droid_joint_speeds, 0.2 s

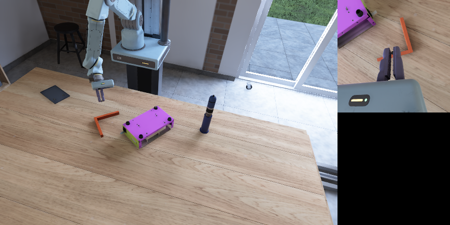R joints -4 50 -12 119 -35 -58 -146, 616 53 124, 63 46 -62, 59 -80 0, 6. Torso joints 566. Base. Camera 1326 542 825, -71 -14 -69, -26 96 7

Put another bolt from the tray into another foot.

[0.04, 0.25, 0.32, -0.36, -0.17, -0.57, -0.02, 1.00, 0.000, 0.000, 0.000, 0.00]
